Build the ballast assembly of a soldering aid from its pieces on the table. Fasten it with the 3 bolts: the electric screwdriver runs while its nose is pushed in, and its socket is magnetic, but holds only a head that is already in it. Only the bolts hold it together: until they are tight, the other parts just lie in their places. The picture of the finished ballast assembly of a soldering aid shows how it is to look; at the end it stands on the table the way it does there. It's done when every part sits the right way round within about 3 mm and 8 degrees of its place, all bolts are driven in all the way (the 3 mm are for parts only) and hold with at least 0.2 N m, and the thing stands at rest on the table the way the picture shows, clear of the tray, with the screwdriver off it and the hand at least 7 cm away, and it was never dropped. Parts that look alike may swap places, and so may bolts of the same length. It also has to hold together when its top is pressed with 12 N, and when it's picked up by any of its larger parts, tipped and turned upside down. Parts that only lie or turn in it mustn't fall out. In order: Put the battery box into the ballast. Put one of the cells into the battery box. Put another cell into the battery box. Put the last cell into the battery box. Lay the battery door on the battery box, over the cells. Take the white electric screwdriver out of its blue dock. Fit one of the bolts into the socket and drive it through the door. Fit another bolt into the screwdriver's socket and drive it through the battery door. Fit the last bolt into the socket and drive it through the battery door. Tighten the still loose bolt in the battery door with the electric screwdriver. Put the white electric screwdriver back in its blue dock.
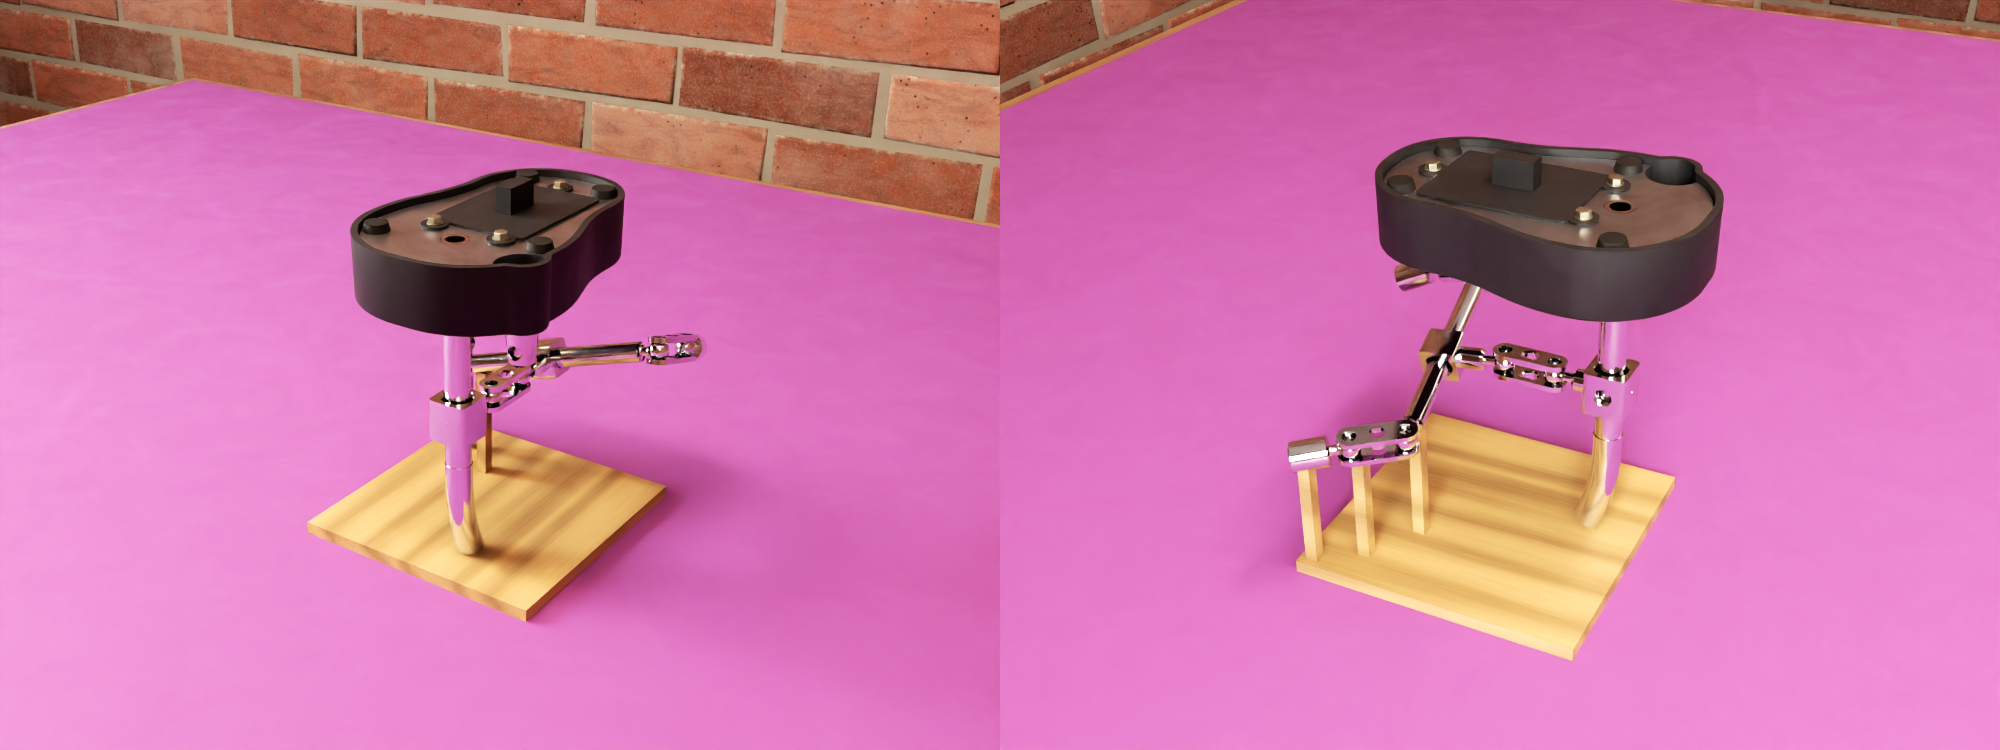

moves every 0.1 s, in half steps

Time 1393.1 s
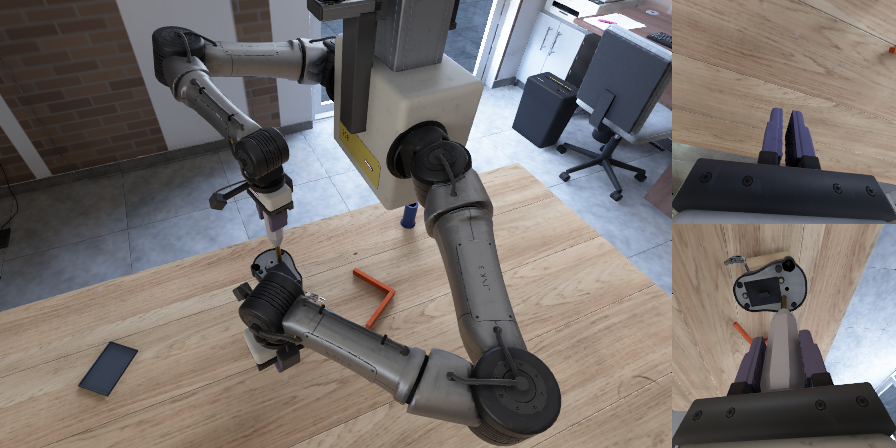C547 R468658396501600503438498578034e417599458 L477674326499600500586501552008e553628295

hold
hold
hold
hold
hold
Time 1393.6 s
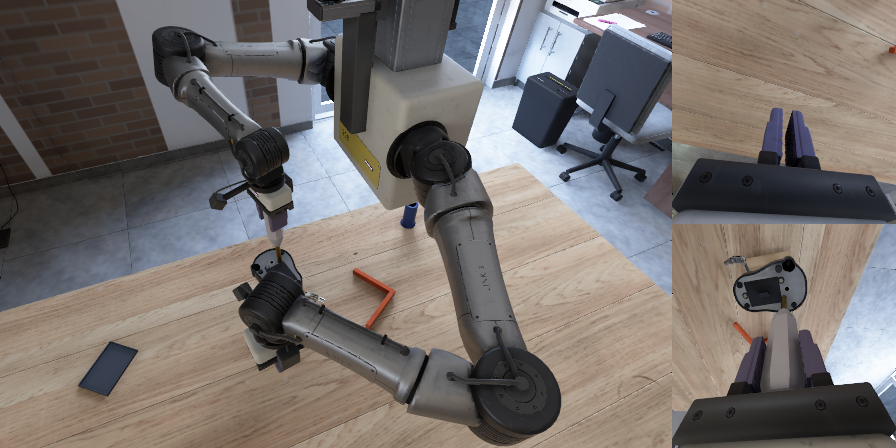C547 R468658396501600503438498578034e417599458 L477674326499600500586501552008e553628295

hold
hold
hold
hold
hold
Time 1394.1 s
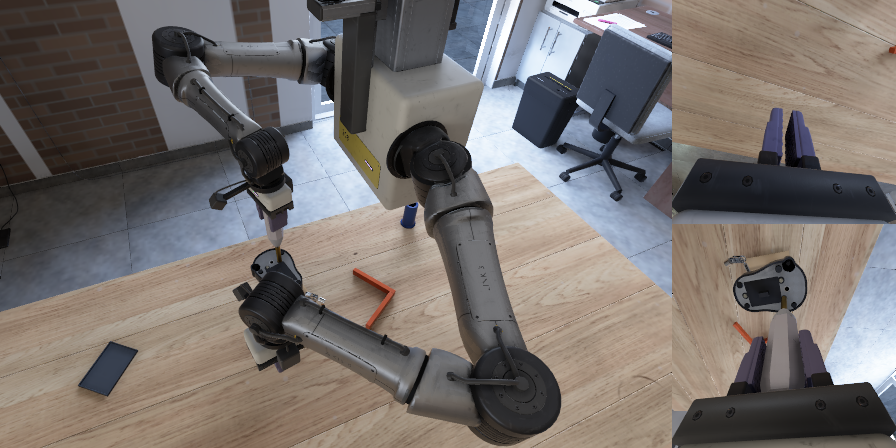C547 R468658396501600503438498578034e417599458 L477674326499600500586501552008e553628295

hold
hold
hold
hold
hold
